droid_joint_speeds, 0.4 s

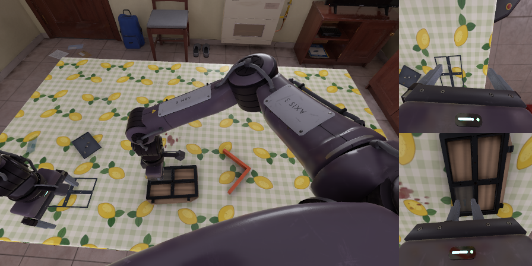R joints 80 5 -114 79 -64 -5 -89, 440 15 38, 0 0 -100, -96 29 0, 26. L joints 107 62 -129 114 -65 -3 -161, 402 300 130, 0 0 -100, -87 50 0, 110. Torso joints 767. Base. Head -20 55. Camera 124 -22 707, 54 -20 -82, -34 -94 0

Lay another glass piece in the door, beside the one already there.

[0.06, 0.40, 0.13, 0.46, -0.14, -0.12, 0.54, 0.77, 0.00, 0.00, 0.00, 0.00, 0.00, 0.00, 0.00, 0.00, 0.000, 0.000, 0.000, 0.000, 0.00, 0.00]
